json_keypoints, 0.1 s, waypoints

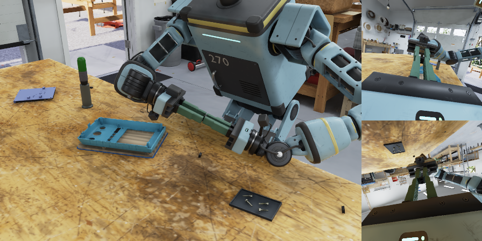R 486 189 174, -39 85 -35, -91 -42 0, 19. L 475 212 167, 40 -85 34, -90 -43 0, 10. Base. Camera 1158 793 597, -63 -64 -44, -71 71 -1
{"right": {"points": [533.0, 86.5, 216.1, 503.6, 196.8, 174.1, 467.9, 180.3, 174.1]}, "left": {"points": [427.5, 313.5, 125.3, 461.9, 205.2, 166.7, 489.0, 218.0, 166.7]}, "base": [0.0, 0.0, 0.000]}

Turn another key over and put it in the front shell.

{"right": {"points": [531.9, 91.3, 214.5, 501.8, 201.4, 172.6, 466.2, 184.7, 172.6]}, "left": {"points": [426.6, 314.4, 127.0, 462.2, 206.1, 167.0, 487.6, 218.1, 167.0]}}
